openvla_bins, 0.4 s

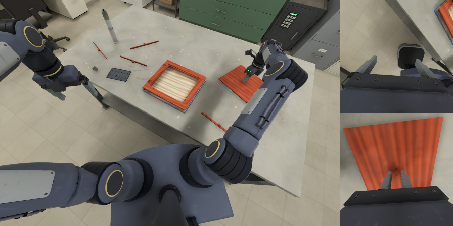R 498 -220 843, -1 45 89, 82 -51 27, 26. L -349 -69 492, 0 46 89, 99 -14 7, 110. Base. Camera 689, 0 -46 -89

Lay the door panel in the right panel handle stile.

128 133 137 128 128 128 60 128 128 128 128 128 128 255 128 128 128
